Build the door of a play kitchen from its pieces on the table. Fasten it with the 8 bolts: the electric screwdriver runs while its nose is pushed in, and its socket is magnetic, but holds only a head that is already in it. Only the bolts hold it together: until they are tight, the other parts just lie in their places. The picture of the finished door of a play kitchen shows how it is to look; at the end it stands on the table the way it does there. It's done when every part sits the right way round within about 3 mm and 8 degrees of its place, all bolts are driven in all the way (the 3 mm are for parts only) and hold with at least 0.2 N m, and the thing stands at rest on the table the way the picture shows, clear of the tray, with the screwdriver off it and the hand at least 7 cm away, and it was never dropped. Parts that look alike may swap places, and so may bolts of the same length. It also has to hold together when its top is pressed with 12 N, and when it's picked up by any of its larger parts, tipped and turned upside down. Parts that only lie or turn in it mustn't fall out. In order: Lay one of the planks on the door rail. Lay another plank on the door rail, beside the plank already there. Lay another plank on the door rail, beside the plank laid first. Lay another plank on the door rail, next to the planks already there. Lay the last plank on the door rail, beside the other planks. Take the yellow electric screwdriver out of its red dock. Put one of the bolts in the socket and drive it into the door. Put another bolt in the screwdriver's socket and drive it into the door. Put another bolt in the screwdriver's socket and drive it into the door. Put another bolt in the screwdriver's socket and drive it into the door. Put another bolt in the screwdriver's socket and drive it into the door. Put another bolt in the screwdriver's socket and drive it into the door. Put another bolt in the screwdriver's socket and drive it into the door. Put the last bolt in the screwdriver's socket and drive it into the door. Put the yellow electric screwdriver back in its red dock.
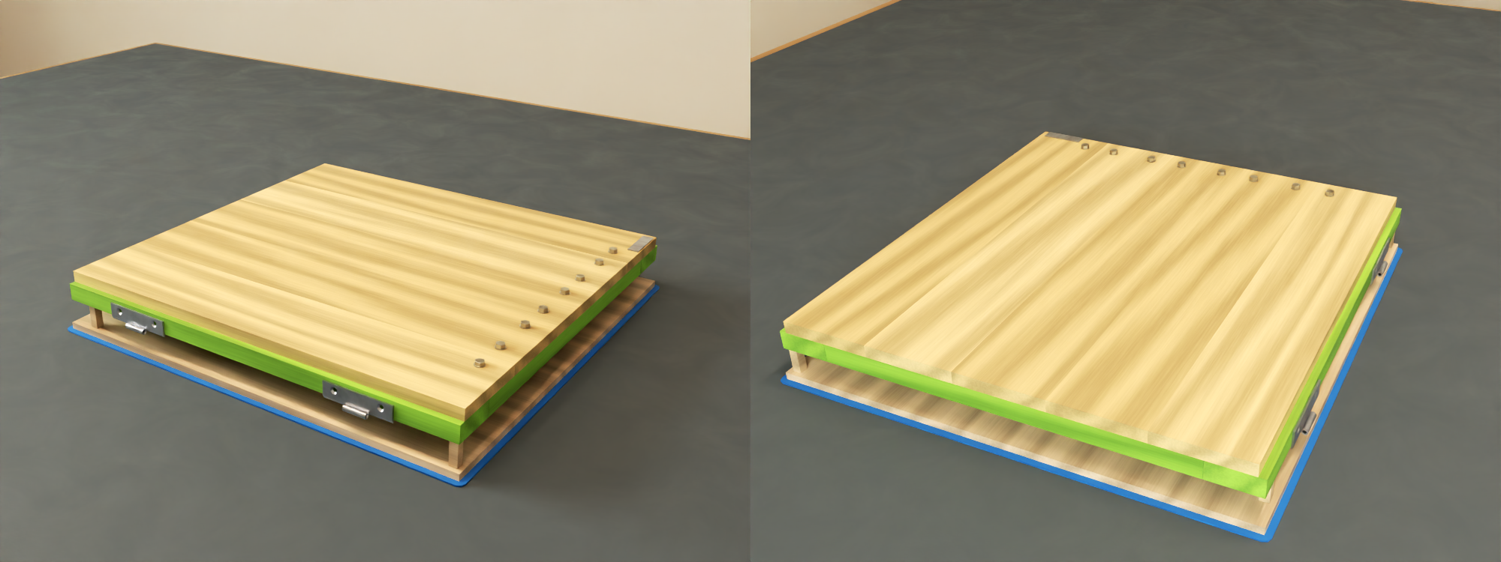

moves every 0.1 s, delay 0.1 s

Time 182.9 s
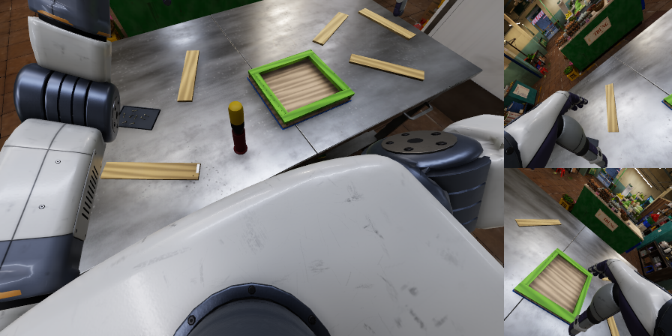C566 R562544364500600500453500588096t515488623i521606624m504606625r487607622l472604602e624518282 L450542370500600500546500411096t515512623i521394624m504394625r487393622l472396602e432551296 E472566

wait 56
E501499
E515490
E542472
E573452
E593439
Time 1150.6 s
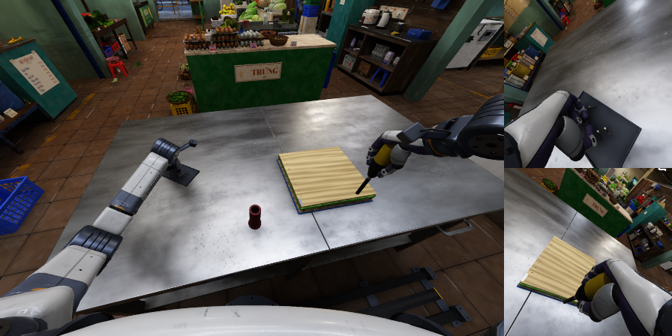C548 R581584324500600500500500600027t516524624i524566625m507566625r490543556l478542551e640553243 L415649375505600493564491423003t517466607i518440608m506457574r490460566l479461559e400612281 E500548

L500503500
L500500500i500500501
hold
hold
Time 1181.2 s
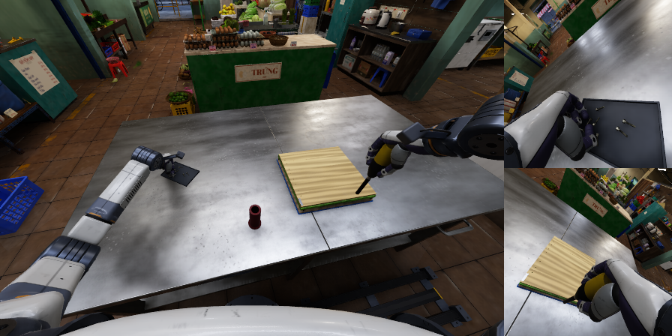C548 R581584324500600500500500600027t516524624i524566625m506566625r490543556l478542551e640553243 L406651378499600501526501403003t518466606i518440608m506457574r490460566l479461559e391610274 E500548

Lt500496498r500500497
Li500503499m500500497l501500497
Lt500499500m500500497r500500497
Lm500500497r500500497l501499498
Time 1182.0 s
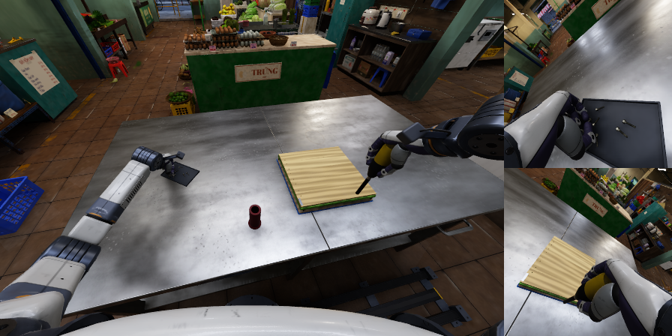C548 R581584324500600500500500600027t516524624i524566625m506566625r490543556l478542551e640553243 L406651378499600501526501403000t518461604i519444606m506456567r491460559l479460554e391610274 E500548

Lt500499500m500499498
Lt500499500i500501500r499499499l500499499
Lt500499500r499499499
Lt500499500i500501500
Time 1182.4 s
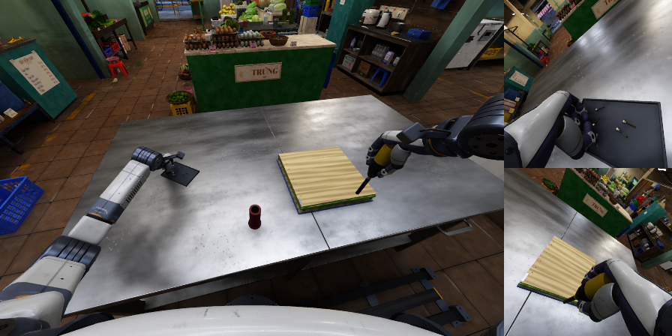C548 R581584324500600500500500600027t516524624i524566625m506566625r490543556l478542551e640553243 L406651378499600501526501403000t518460605i519445605m506456565r490459558l478459552e391610274 E500548

L500502499i500501501r500499499
L500501499t500499500
L500499499
L500497500t500498500i500502500
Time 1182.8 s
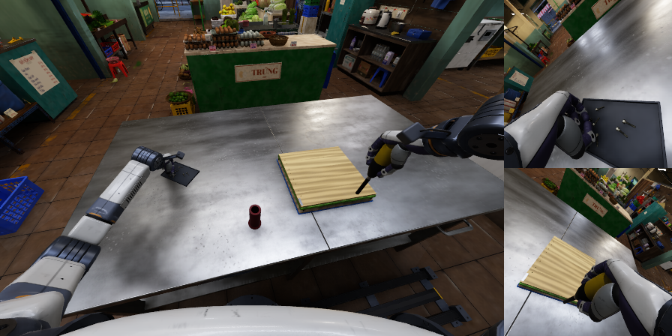C548 R581584324500600500500500600027t516524624i524566625m506566625r490543556l478542551e640553243 L406651378499600501526501403000t518460605i519446606m506456564r490458557l478459552e391610274 E500548

L499495500
L499493500
L500492500t500498499i501503499
L500487500
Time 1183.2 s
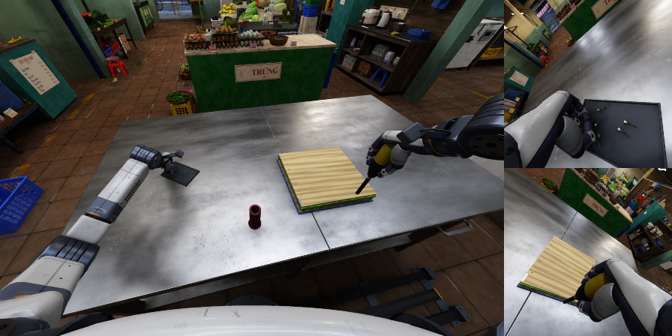C548 R582584324500600500500500600027t516524624i524566625m506566625r490543556l478542551e640553243 L406649378499600501526501403000t518459605i519446607m506456564r490458557l478459552e391609274 E500548

L500485500
L499489500
Lt500497499
hold
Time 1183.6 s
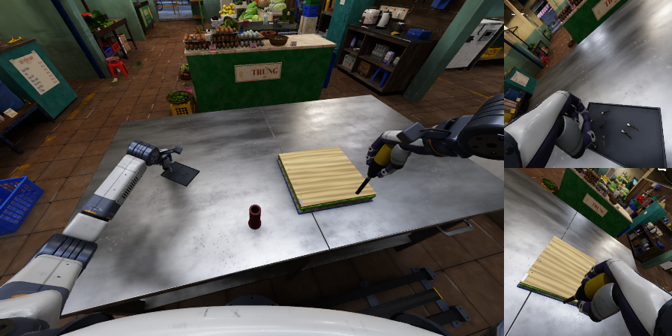C548 R581584324500600500500500600027t516524624i524566625m506566625r490543556l478542551e640553243 L406645378499600501526501403000t518460605i520446607m506456564r490458557l478459552e390608274 E500548

hold
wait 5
Li500503498
hold
hold
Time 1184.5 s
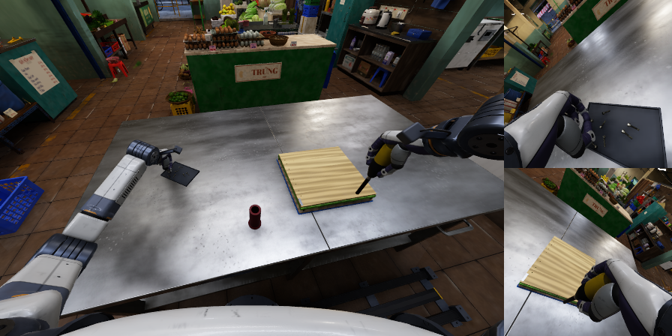C548 R581584324500600500500500600027t516524624i524566625m506566625r490543556l478542551e640553243 L406645378499600501526501403000t518459606i519446607m506456564r490458557l478459552e390608274 E500548

hold
hold
hold
Lt500498499
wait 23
Lt501498500
hold
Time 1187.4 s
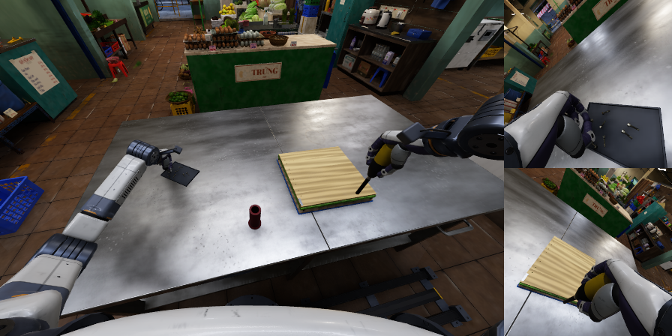C548 R581584324500600500500500600027t516524624i524566625m506566625r490543556l478542551e640553243 L406645378499600501526501403000t518459606i519446607m506456564r490458557l478459552e390608274 E500548

hold
Lt500498499
hold
hold
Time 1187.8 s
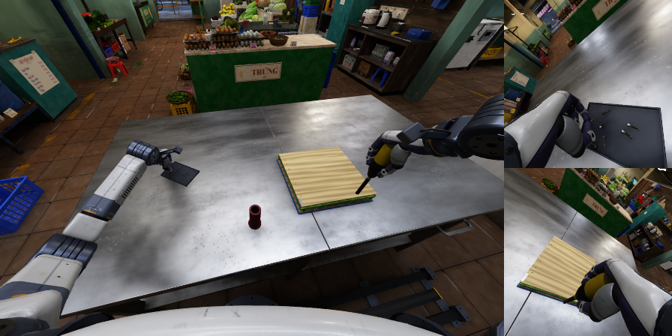C548 R581584324500600500500500600027t516524624i524566625m506566625r490543556l478542551e640553243 L406645378499600501526501403000t519459606i519446607m506456564r490458557l478459552e390608274 E500548

hold
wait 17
Li501504497
hold
hold
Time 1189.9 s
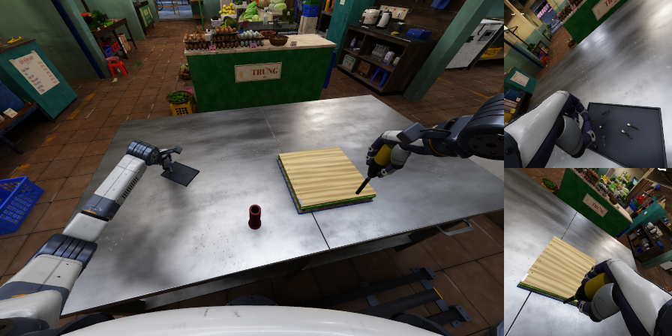C548 R581584324500600500500500600027t516524624i524566625m506566625r490543556l478542551e640553243 L406645378499600501526501403000t518459606i519446607m506456564r490458557l478459552e390608274 E500548

hold
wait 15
Lt499499500
hold
hold
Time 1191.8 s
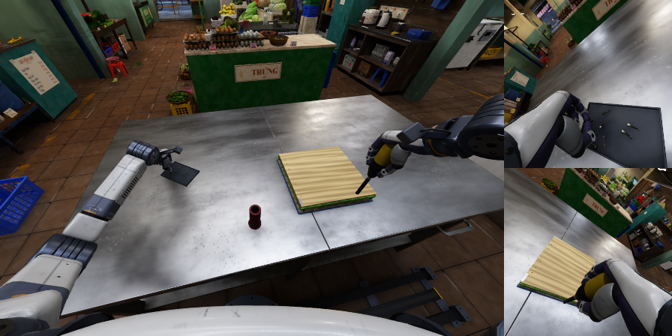C548 R581584324500600500500500600027t516524624i524566625m506566625r490543556l478542551e640553243 L406645378499600501526501403000t518459606i519446607m506456564r490458557l478459552e390608274 E500548

hold
hold
hold
Lt501496498i500501501
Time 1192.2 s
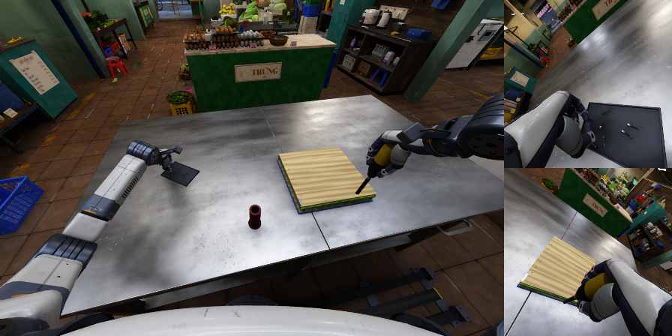C548 R581584324500600500500500600027t516524624i524566625m506566625r490543556l478542551e640553243 L406645378499600501526501403000t518460606i520448606m506456564r490458557l478459552e390608274 E500548

hold
R497499501500500501500 L501494500i500501500
R500499500500500500500 L500500500t500497498i500502499
Ri497486496
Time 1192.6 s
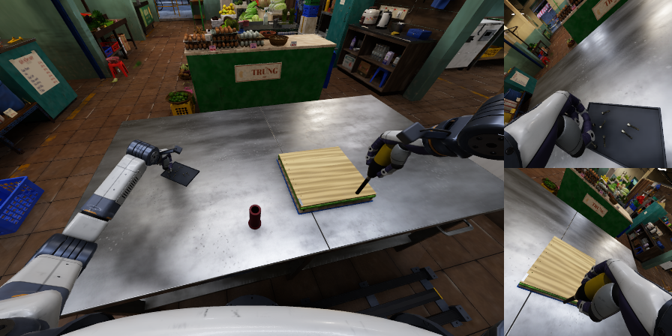C548 R581584325499600500500500600027t516524624i524566625m506566625r490543556l478542551e640554243 L406643378499600501526501403000t518458606i519448607m506456564r490458557l478459552e390608275 E500548

hold
hold
hold
hold
hold
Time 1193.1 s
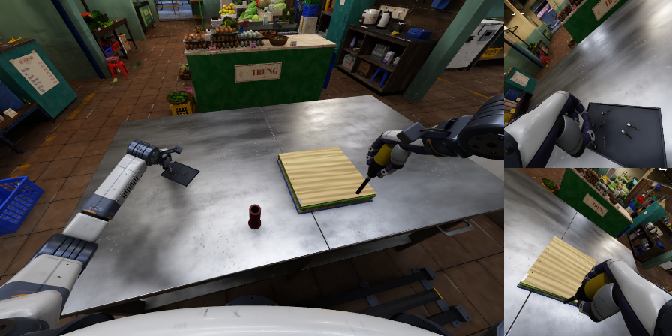C548 R582584324500600500500500600027t516524624i524566626m506566625r490543556l478542551e640553243 L406645378499600501526501403000t518458606i519448607m506456564r490458557l478459552e390608274 E500548

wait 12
Rt502529490
hold
hold
hold
hold
hold
hold
hold
hold
hold
hold
hold
Rt501529490
hold
hold
hold
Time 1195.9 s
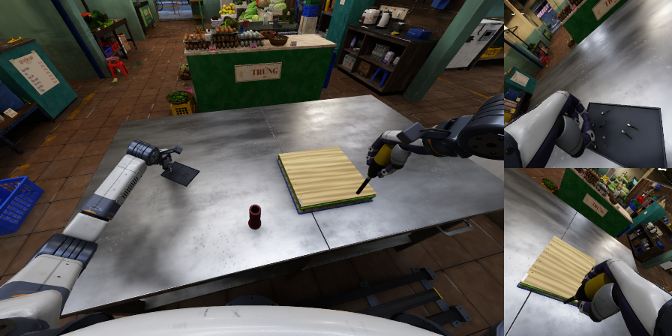C548 R582584324500600500500500600027t515524624i524566626m506566625r490543556l478542551e640553243 L406645378499600501526501403000t518458606i519448607m506456564r490458557l478459552e390608274 E500548

hold
hold
hold
Rt503529490
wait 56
Rm500489496
hold
hold
hold
hold
hold
hold
Rt503529490
hold
hold
hold
hold
hold
hold
hold
hold
hold
hold
hold
hold
hold
hold
hold
hold
hold
hold
hold
hold
hold
hold
hold
hold
hold
hold
hold
hold
hold
hold
hold
hold
hold
hold
hold
hold
hold
hold
Rm500488496
hold
hold
hold
hold
hold
hold
hold
hold
hold
hold
hold
hold
hold
hold
hold
hold
hold
hold
hold
hold
hold
L500500500500501500500
L499500500500505500500t500500499i500499500m500500502r500501502l500500502
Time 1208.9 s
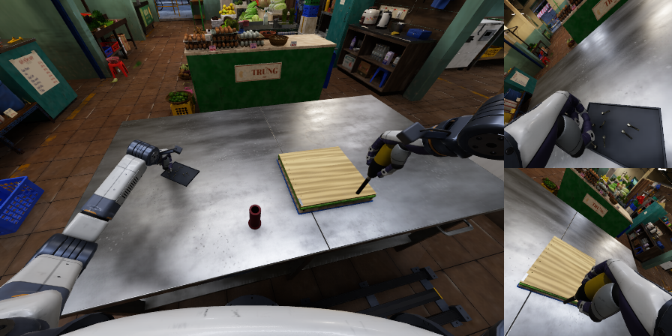C548 R582584324500600500500500600027t515524624i524566626m506566626r490543556l478542551e640553243 L406645378499600501526501403000t518458606i519448607m506456564r490458557l478459552e390608274 E500548

Rm500488495 L498499501500510500500t500504500i499495501m500501505r500501504l501502503
Rt503529490 L498499501500514500500t500507501i499493501m500501508r500502508l500501504
L498499502500517500500t500507501i499494501
L497499502500518500500m500500505l500500502
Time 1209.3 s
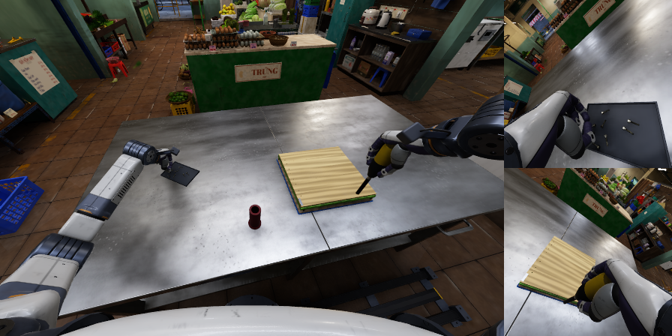C548 R582584324500600500500500600027t516524624i524566626m506566625r490543556l478542551e640553243 L405645378499600501510501401000t518463606i518442608m507457571r490460563l478460556e388606274 E500548

L497499502500518500500t500502500r500500502l500500502
L498499502500519500500
L498499501500519500500l500500502
L498499501500518499500
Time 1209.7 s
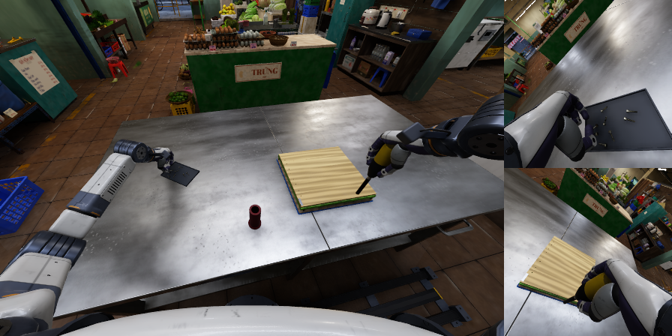C548 R582584324500600500500500600027t516524624i524566626m506566625r490543556l478542551e640553243 L404644379499600501487501401003t518466606i518440608m507457574r490460566l478460558e386603275 E500548

L497499502500518499500l501501501
L497499502500518500500
L498498502500518500500
L498499502500519500500
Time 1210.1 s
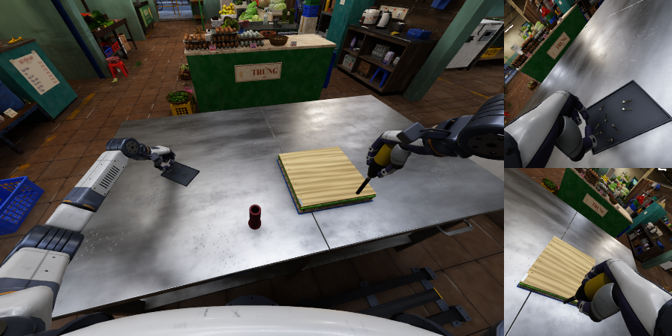C548 R582584324500600500500500600027t516524624i524566626m506566625r490543556l478542551e640553243 L403644380500600501461501408003t518466606i518440608m507457574r490460566l479461559e385600277 E500548

L498499502500519500500
L498500501499518500500
L497499501499517500500
L498499502500515500500
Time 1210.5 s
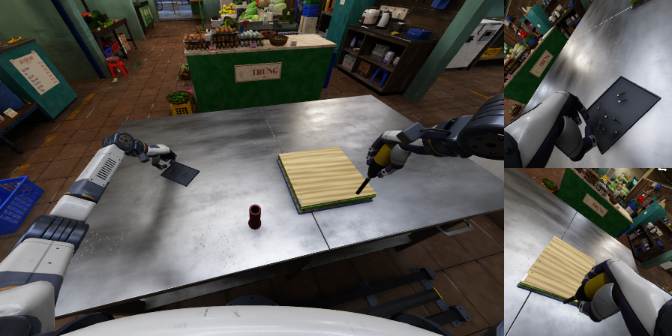C548 R582584324500600500500500600027t516524624i524566626m506566625r490543556l478542551e640553243 L402644381500600500436500423003t518466606i518440608m507457574r490460566l479461559e388597284 E500548

L498499501500512500500
L499500500500507500500
hold
L500500500
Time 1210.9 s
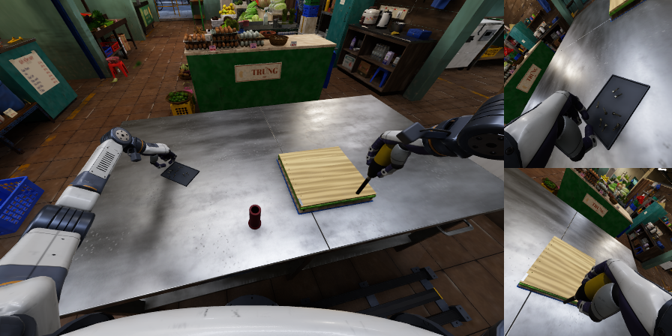C548 R582584324500600500500500600027t516524624i524566626m506566625r490543556l478542551e640553243 L402643381500600500425500434003t518466606i518440608m507457574r490460566l479461559e390595287 E500548

hold
hold
hold
hold
hold
hold
hold
hold
hold
hold
hold
hold
hold
hold
hold
hold
hold
hold
hold
hold
hold
hold
hold
hold
hold
hold
hold
hold
hold
hold
hold
hold
Rt502529490
hold
hold
hold
hold
hold
hold
hold
hold
hold
hold
hold
hold
hold
hold
hold
hold
hold
hold
hold
hold
hold
hold
hold
hold
hold
hold
hold
hold
hold
hold
hold
hold
hold
Ri498486496
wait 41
Rt503529490
hold
hold
hold
hold
hold
hold
hold
hold
hold
hold
hold
hold
hold
hold
hold
L500492499500498500500
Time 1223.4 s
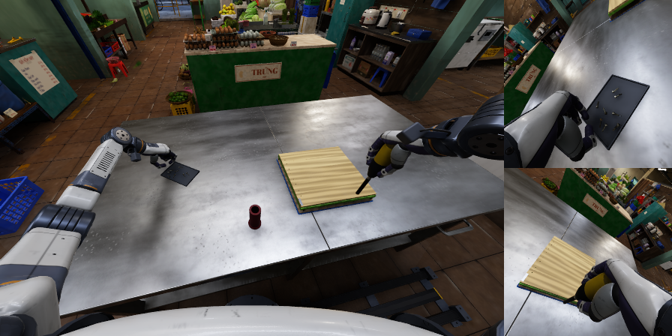C548 R582584324500600500500500600027t516524624i524566626m506566625r490543556l478542551e640553243 L402643381500600500425500434003t518466606i518440608m507457574r490460566l479461559e390595287 E500548

L500480499500495500500
L501475498500490500500
L502479496501485500500
L503485494501482500500
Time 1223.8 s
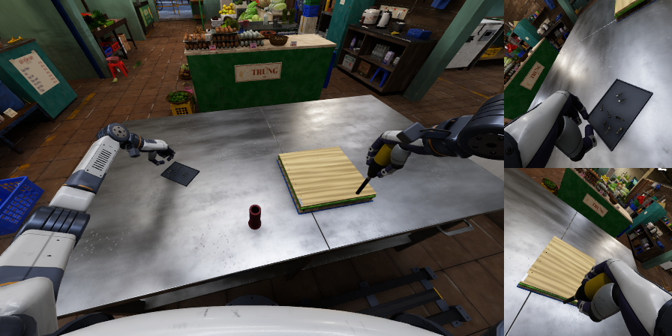C548 R582584324500600500500500600027t516524624i524566626m506566625r490543556l478542551e640553242 L402637381500600500430500428003t518466606i518440608m507457574r490460566l479461559e388595285 E500548

L502487495501481500500
L502488495500481499500
L502488495500481499500
L502487495501481500500
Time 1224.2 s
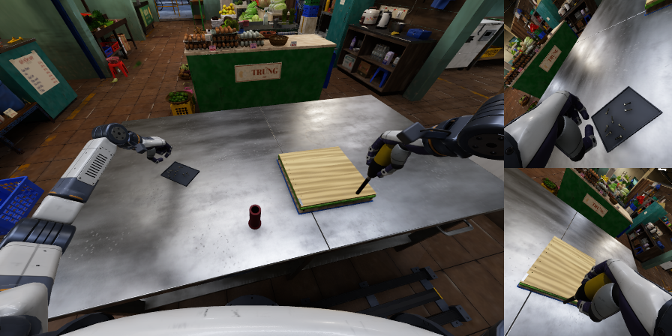C548 R582584324499600500500500600027t516524624i524566626m506566625r490543556l478542551e640553242 L403630378500600501455501411003t518466606i518440608m507457574r490460566l479461559e382596277 E500548

L503487495501481500500
L503487494501480500500
Rt502529490 L502487495500480499500
L502487495500480499500e497497498
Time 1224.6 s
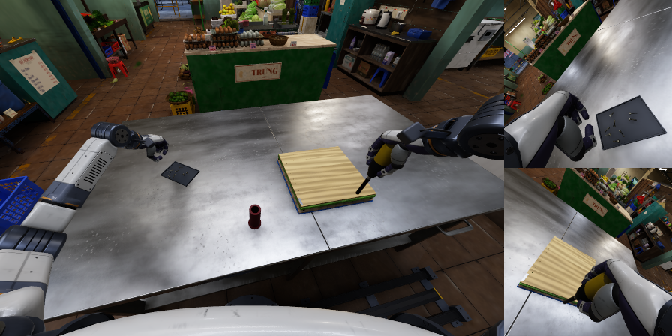C548 R582584324500600500500500600027t516524624i524566626m506566625r490543556l478542551e640553243 L404625376499600503482502402003t518466606i518440608m507457574r490460566l479461559e380596274 E500548

L502487495500481500500
L502488494501481500500
L503491495501481500500
L503496495500481500500
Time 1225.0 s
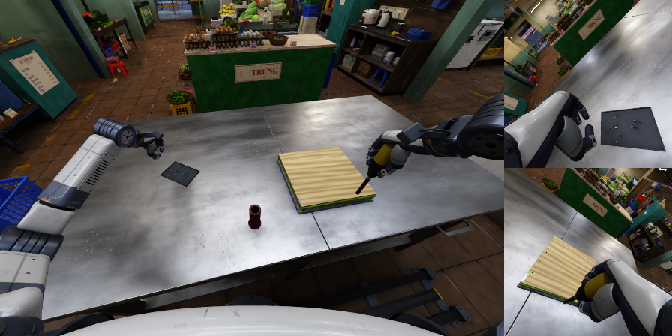C548 R582584324500600500500500600027t516524624i524566626m506566625r490543556l478542551e640553242 L405620375499600503507503400003t518466606i518440608m507457574r490460566l479461559e380596274 E500548

L503500495500481500500
L503504494500481500500
L503508494500481501500
L503509494500481501500
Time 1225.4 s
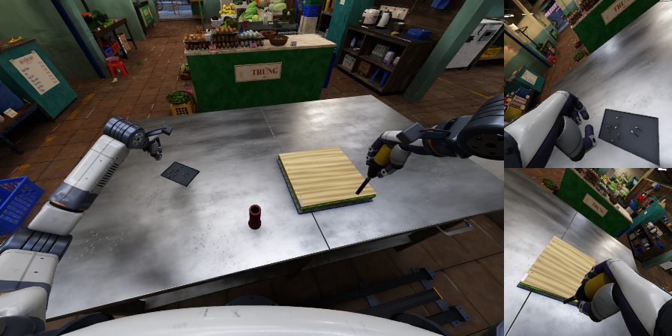C548 R582584324500600500500500600027t516524624i524566626m506566625r490543556l478542551e640553243 L406620372498600503537504407003t518466606i518440608m507457574r490460566l479461559e383599276 E500548

L502510495500480501500
L503510495500481501500
L503510495500481501500
L502510495500481500500
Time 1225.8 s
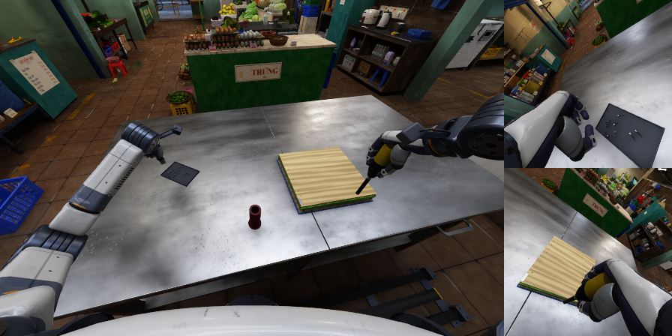C548 R582584324500600500500500600027t516524624i524566626m506566625r490543556l478542551e640553242 L407624370496600503562505421003t518466606i518440608m507457574r490460566l479461559e389603278 E500548

L502511495500480500500
L503511495500481501500
Ri498486495 L503510495500481501500
L503511495500481501500
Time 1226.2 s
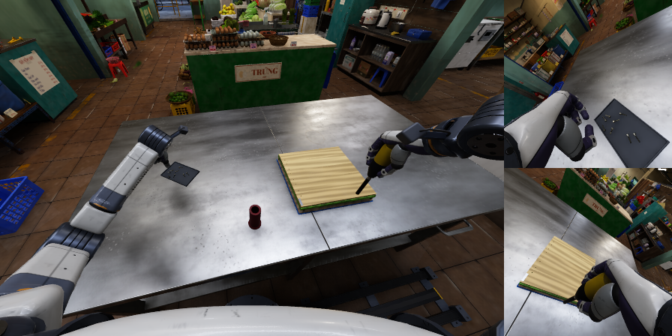C548 R582584324500600500500500600027t516524624i524566626m506566625r490543556l478542551e640553243 L408629368495600502581506442003t518466606i518440608m507457574r490460566l479461559e395607281 E500548

L503512495500481501500
L502517496500483501500
L501524497500487500500e510507501
L501528498500493500500
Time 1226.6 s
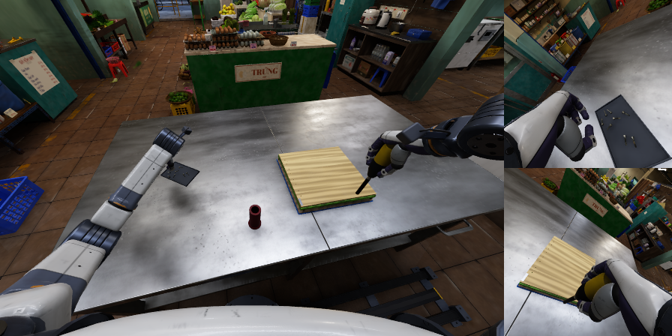C548 R582584324500600500500500600027t516524624i524566625m506566625r490543556l478542551e640554243 L409635366494600501593506465003t518466606i518440608m507457574r490460566l479461559e401610283 E500548

L501526499
L501518500
hold
L500501500
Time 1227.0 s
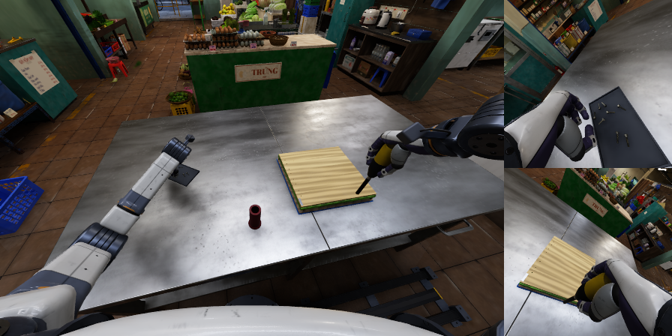C548 R582584324500600500500500600027t516524624i524566625m506566625r490543556l478542551e640553243 L410644366494600501595506468003t518466606i518440608m507457574r490460566l479461559e403612282 E500548

hold
hold
Rt503529490
Rm499488495
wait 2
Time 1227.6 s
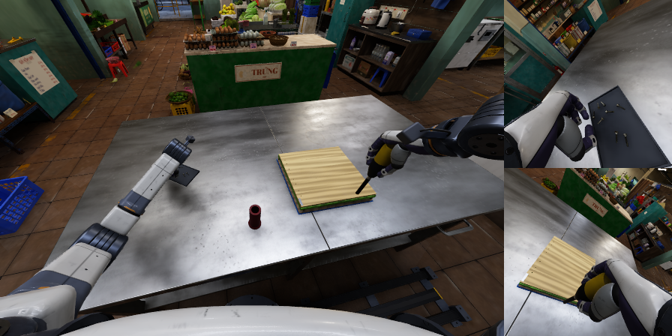C548 R582584324500600500500500600027t516524624i524566625m506566625r490543556l478542551e640553243 L410644366494600501595506468003t518466606i518440608m507457574r490460566l479461559e403612282 E500548

hold
hold
hold
hold
hold
hold
hold
hold
hold
hold
Rm500489496
hold
hold
Rt502529490
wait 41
L500503503500499500500
L500506506
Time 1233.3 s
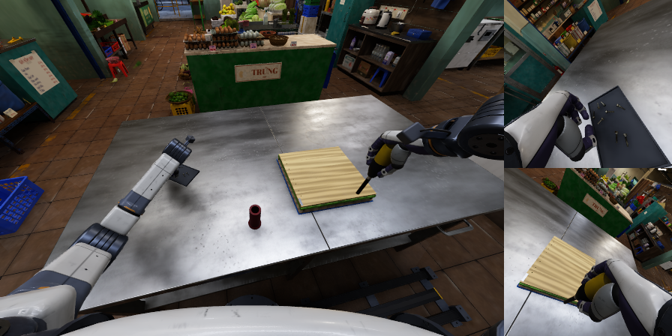C548 R582584324500600500500500600027t515524624i524566625m505566625r490543556l478542551e640553243 L410644366494600501595506468003t518466606i518440608m507457574r490460566l479461559e403612282 E500548

L501507507501499500500
L501506507501499500500
L500506505500499500500
L499505504
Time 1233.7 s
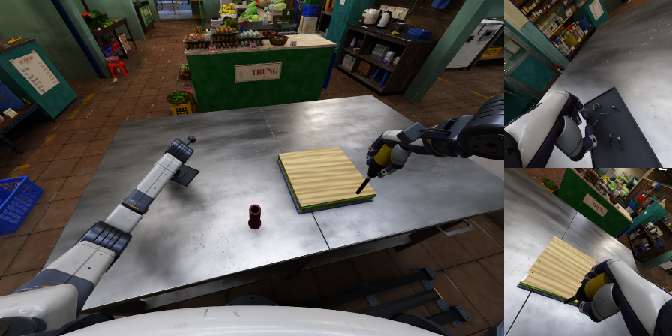C548 R582584324500600500500500600027t515524624i524566625m505566625r490543556l478542551e640553242 L410647369494600502595507470003t518466606i518440608m507457574r490460566l479461559e405612283 E500548

L500505501
L501504500
L500503499
hold
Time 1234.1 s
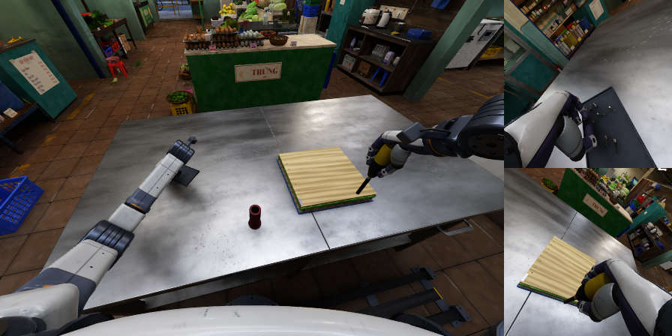C548 R582584324500600500500500600027t515524624i524566625m505566625r490543556l478542551e640553243 L410649370494600501595507470003t518466606i518440608m507457574r490460566l479461559e406613284 E500548

hold
L500500500
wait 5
L500501500
L500503500
L501504500
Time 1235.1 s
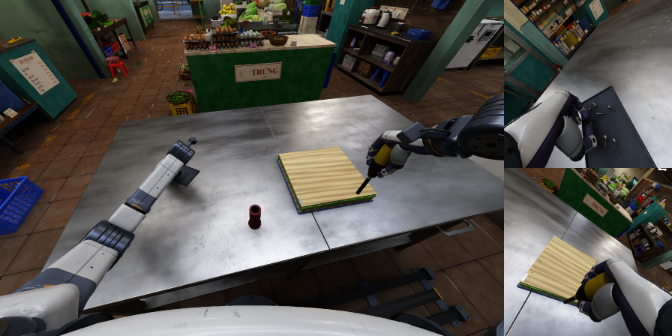C548 R582584324500600500500500600027t515524624i524566625m505566625r490543556l478542551e640553243 L410650370494600501595507470003t518466606i518440608m507457574r490460566l479461559e406613284 E500548

L501504500
L500503500
L500503500
L500503500
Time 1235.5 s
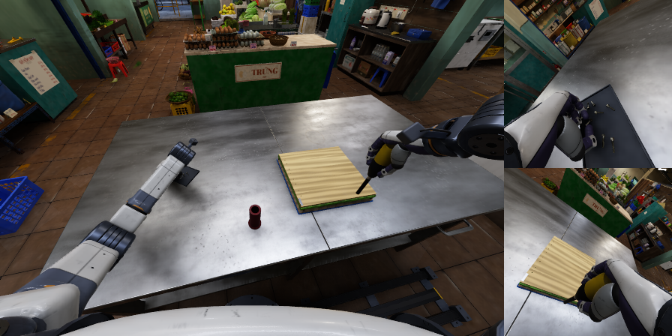C548 R582584324500600500500500600027t515524624i524566625m505566625r490543556l478542551e640553243 L410651370494600501595507470003t517466606i518440608m507457574r490460566l479461559e407613284 E500548

Rt502529490 L500504500
L500500500
hold
hold
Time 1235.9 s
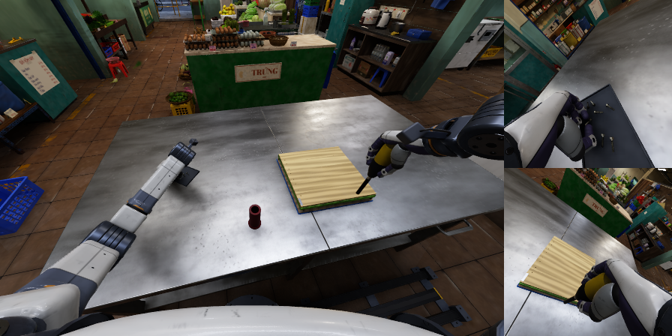C548 R582584324500600500500500600027t515524624i524566625m505566625r490543556l478542551e640553243 L410651370494600501595506470003t517466606i518440608m507457574r490460566l479461559e407613284 E500548

Rm501488495 Lt500500501
hold
hold
hold
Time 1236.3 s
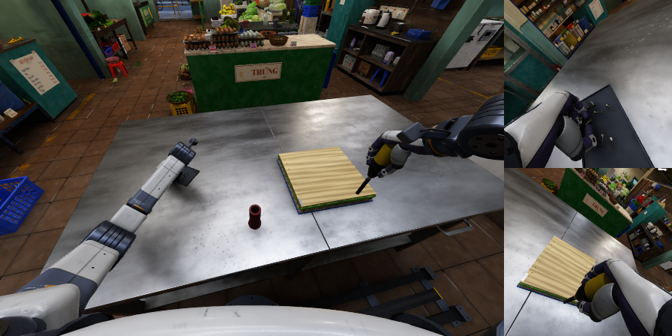C548 R582584324500600500500500600027t515524624i524566625m506566625r490543556l478542551e640553243 L410651370494600501595506470003t518466606i518440608m507457574r490460566l479461559e407613284 E500548

Lt500501501
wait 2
L500502499
L500503499t500500501
L499504499t500498499i500503499m500500499r500499499
L499505500t500498499m500500497r500500497l500500498
Lt500497498i501504498
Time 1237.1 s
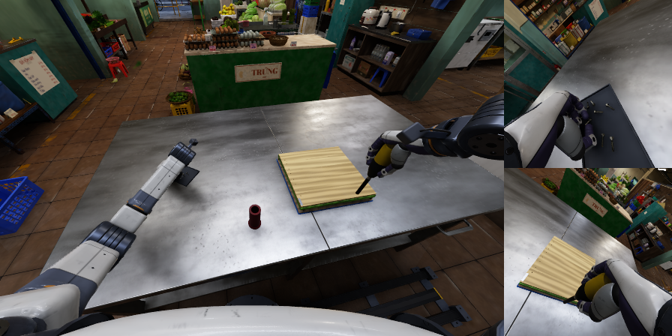C548 R581584325499600500500500600027t515524624i524566625m506566625r490543556l478542551e639553243 L410651370494600502595507470000t518464605i518442607m507457573r490460565l479461559e407613284 E500548

Lm500500497r500500497l501500497
Lt500498500m500500497r500500497
Lm500500497r500500497l501499498
Lm500500497r500500497l500500498
